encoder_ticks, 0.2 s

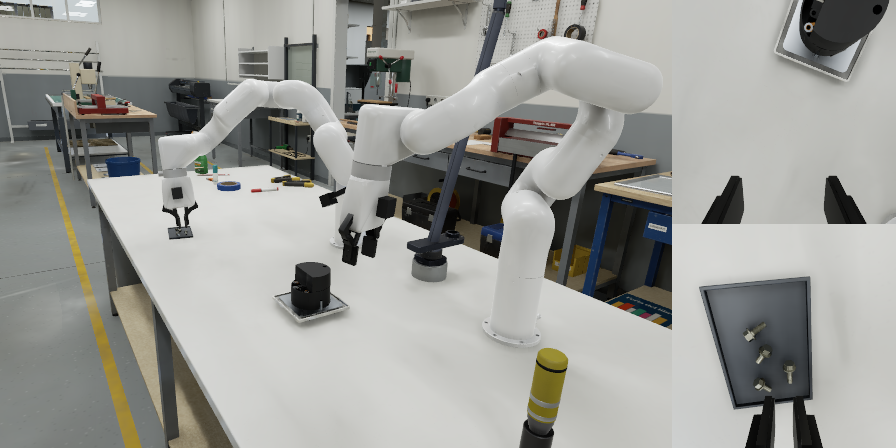R joints -41 35 6 97 2 55 -112, 522 -655 817, -4 14 -99, -96 27 8, 14. L joints 47 -27 -22 144 -12 56 144, 390 190 973, 8 -3 -100, -93 -36 -7, 60. Camera 909 894 1305, -52 -80 -30, -84 54 3
1579,2444,2111,3149,2071,2677,776,14,2578,1745,1801,3692,1909,2682,3686,60

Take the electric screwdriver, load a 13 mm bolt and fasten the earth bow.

1547,2473,2150,3103,2054,2724,603,14,2525,1680,1772,3715,1876,2709,3697,58
